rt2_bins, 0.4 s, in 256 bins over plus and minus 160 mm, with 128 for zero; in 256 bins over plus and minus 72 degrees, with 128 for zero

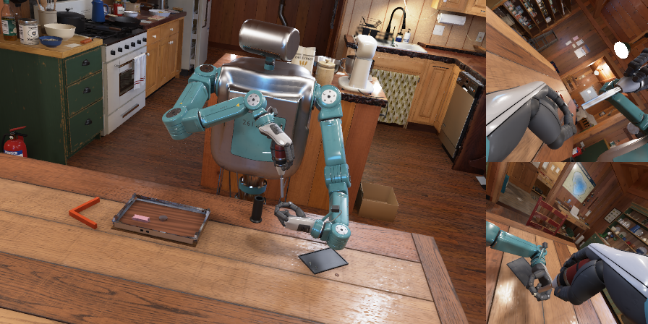R 422 113 319, 6 16 -98, 65 74 16, 25, tips 15 26 124, 23 66 125, 6 66 124. L 424 130 172, -70 -68 21, -68 73 11, 0, tips 18 -39 106, 20 -51 107, 6 -45 63. Base. Camera 1664 115 911, -89 -9 -44, -16 98 12

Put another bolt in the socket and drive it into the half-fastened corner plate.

0 128 128 128 128 128 128 227 128 128 128 128 128 128 128 128 128 128 128 128 128 128 128 255 128 128 128 128 128 128 128 128 128 128 128 128
